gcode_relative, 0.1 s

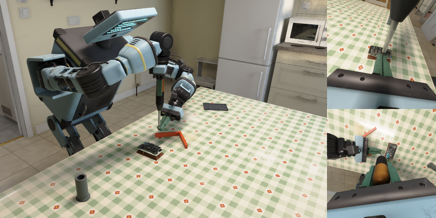R 493 -20 1036, 0 0 -100, 50 -87 0, 34. L 492 -7 857, 6 -88 -47, -100 -7 0, 2. Base. Camera 1109 -866 1429, -52 74 -41, 81 59 3

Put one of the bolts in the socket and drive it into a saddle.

T1 G91 G1 X0.0 Y0.0 Z0.0 A0.0 B0.0 C0.0 S0.0
T2 G91 G1 X-0.6 Y0.2 Z0.5 A0.0 B0.0 C0.0 S0.2
